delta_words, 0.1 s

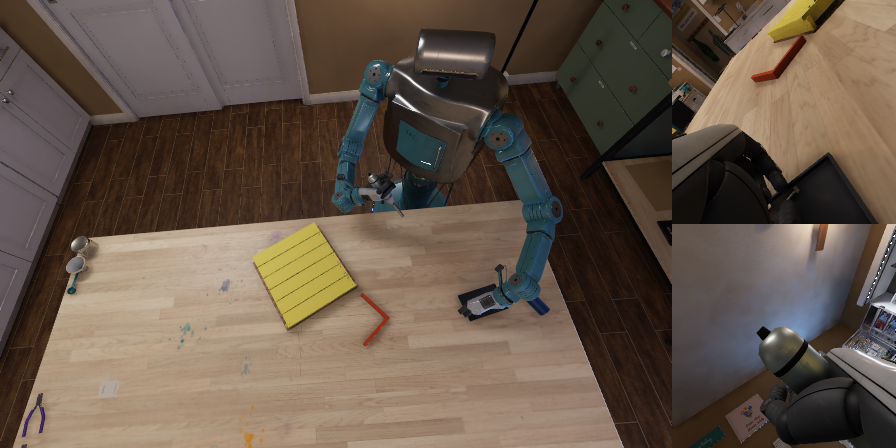R 146 847 605, 79 -38 49, 30 -46 -83, 0, tips 35 64 103, 20 37 69, 5 36 68. L 409 1155 228, -5 100 -2, 92 6 38, 3, tips 17 -34 107, 19 -60 107, 6 -43 74. Base. Camera 1157, -5 89 45, 100 6 0

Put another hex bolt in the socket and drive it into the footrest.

R right 0 tipaway 0t499501499i502508488m500509489 L right 1 down 7 tipaway 0 open 1t500500500i500500501m500500500
